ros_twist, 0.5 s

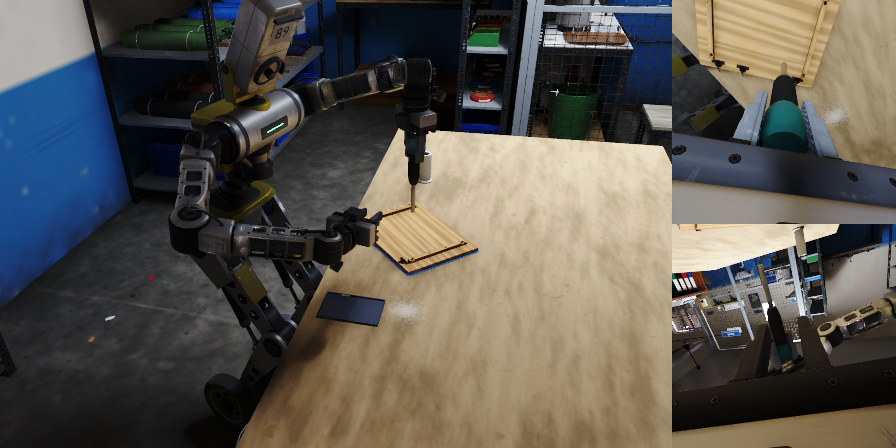R 472 -121 198, -5 99 -14, -100 -5 0, 30. L 498 59 287, 0 0 -100, 85 -52 0, 36. Base. Camera 1050 -1176 888, -46 72 -51, 85 52 -4

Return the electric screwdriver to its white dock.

right_twist: {linear: {x: 0.009, y: 0.045, z: 0.001}, angular: {x: 0.00, y: 0.00, z: 0.10}}
right_gripper: {position: 0.030}
left_twist: {linear: {x: -0.008, y: 0.048, z: 0.000}, angular: {x: -0.01, y: 0.00, z: 0.10}}
left_gripper: {position: 0.026}
cmd_vel: {linear: {x: 0.000, y: 0.000}, angular: {z: 0.467}}
